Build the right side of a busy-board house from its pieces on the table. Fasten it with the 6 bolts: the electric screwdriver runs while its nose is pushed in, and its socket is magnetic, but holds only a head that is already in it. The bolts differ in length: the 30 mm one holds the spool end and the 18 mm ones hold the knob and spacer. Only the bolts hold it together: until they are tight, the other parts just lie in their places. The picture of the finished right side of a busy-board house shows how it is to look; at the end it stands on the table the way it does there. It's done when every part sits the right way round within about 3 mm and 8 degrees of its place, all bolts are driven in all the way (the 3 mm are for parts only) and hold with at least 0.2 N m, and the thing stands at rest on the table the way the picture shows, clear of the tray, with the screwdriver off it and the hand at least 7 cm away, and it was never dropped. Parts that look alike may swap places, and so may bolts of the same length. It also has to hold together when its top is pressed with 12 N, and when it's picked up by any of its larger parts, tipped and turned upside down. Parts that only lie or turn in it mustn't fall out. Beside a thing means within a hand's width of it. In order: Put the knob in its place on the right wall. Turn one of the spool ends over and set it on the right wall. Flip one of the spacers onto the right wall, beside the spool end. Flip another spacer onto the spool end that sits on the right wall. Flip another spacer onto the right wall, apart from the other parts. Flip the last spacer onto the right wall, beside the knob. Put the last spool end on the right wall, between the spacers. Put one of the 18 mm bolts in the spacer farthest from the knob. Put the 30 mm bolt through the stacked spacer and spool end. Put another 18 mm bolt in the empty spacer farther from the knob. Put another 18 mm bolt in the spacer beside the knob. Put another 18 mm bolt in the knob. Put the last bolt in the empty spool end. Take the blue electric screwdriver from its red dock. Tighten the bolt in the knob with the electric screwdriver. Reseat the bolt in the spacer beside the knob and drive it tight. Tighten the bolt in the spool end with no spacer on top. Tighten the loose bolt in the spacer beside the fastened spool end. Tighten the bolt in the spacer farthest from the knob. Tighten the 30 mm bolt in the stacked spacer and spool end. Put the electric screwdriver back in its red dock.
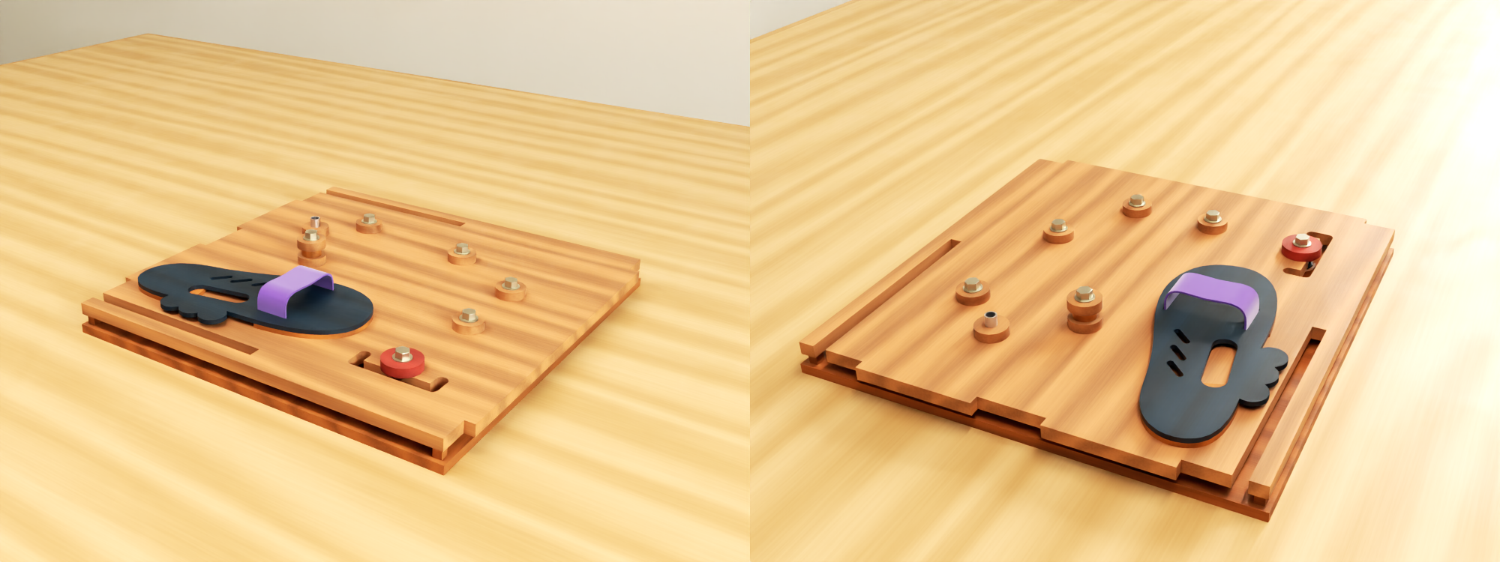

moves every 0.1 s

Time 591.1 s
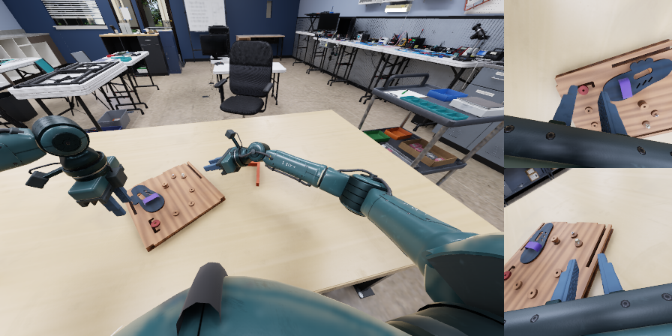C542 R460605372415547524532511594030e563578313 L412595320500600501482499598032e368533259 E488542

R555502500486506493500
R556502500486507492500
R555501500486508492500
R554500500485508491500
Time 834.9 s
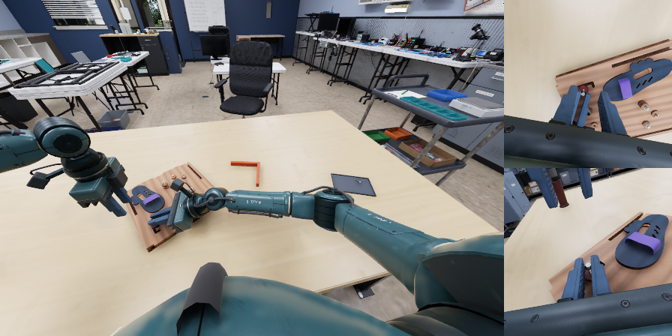C542 R422614321406534491490499599011e545586308 L412596320500600501482499598032e368534259 E488542

R500501500
R500502500
hold
R500501500
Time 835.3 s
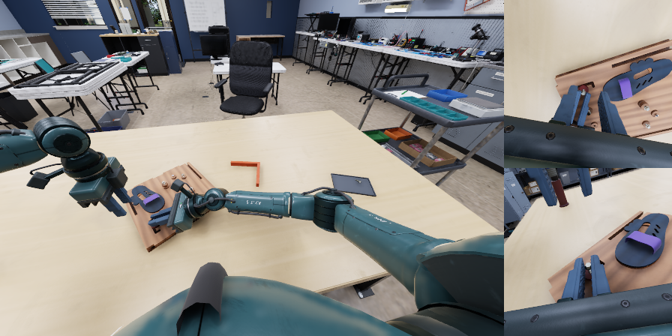C542 R422615321406533491490499599011e545587308 L412596320500600501482499598032e368534259 E488542

R500501500501500500500
R501502499
R501502499
R500502500
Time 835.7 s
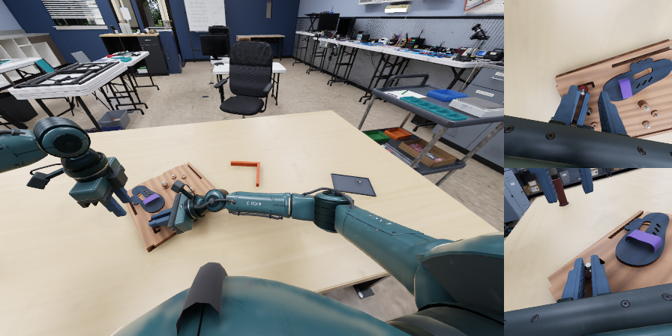C542 R422616321406534491490498599011e545587308 L412596320500600501482499598032e368534259 E488542

R500501501
hold
hold
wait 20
R499500499
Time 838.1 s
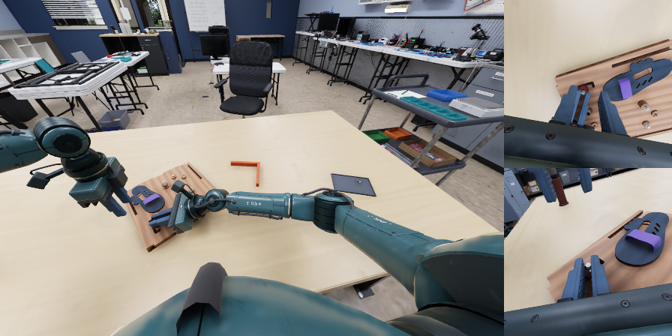C542 R422616321406534491490498599011e545587308 L412596320500600501482499598032e368534259 E488542

hold
R500500500500500500514
hold
hold
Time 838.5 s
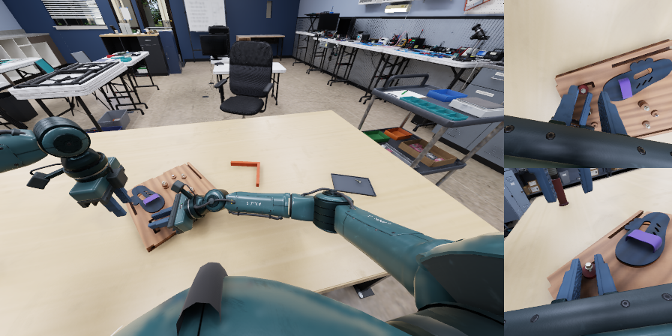C542 R422616321406534491490498599020e545587308 L412596320500600501482499598032e368534259 E488542

hold
hold
hold
hold
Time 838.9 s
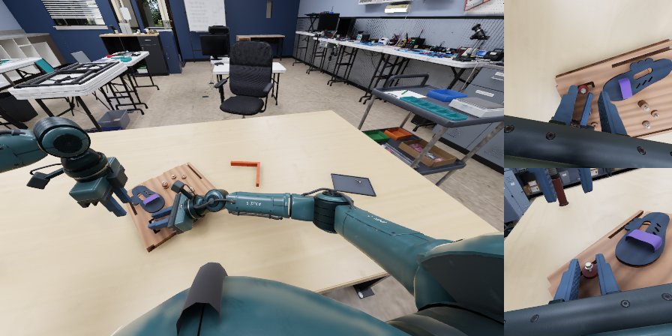C542 R422616321406534491490498599025e545587308 L412596320500600501482499598032e368534259 E488542

hold
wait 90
R502494500
R505484501500500500505
R517478504496502498500
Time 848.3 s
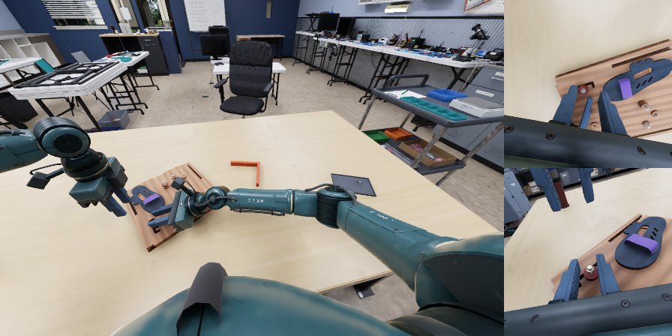C542 R423613321406534491490498599025e547585309 L412596320500600501482499598032e368534259 E488542

R533477508490504496500
R545483511485507494500
R551490513480509492500
R553496514477512490500
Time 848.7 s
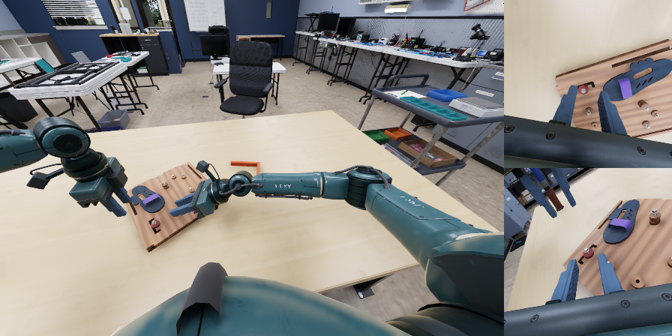C542 R443605326409541493503524597030e564575314 L412596320500600501482499598032e368534259 E488542

R554498514475513489500e544474500
R553500513474515489500
R551501512473517488500
R550503512473518488500
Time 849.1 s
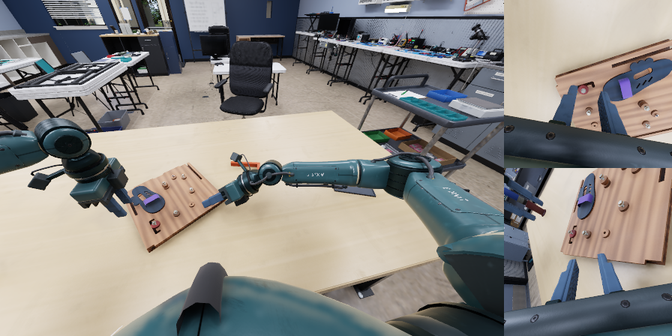C542 R466606331415553496531556577030e582564313 L412596320500600501482499598032e368534259 E488542

R547502513473519489500
R545502513474520489500
R544501512475521489500
R544501512476522489500
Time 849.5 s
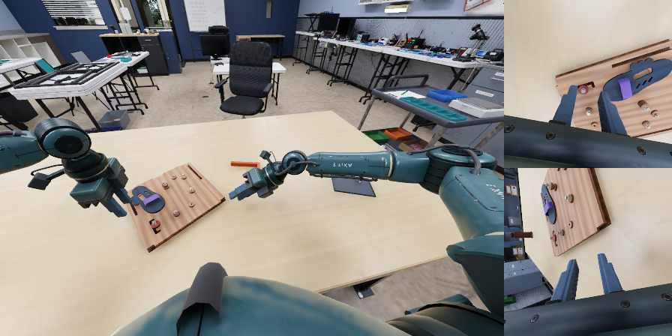C542 R484606335422563498556571542030e594556308 L412596320500600501482499598032e368534259 E488542

R543501510477522490500
R543501510477524490500
R542501510478525490500
R541501510479525491500
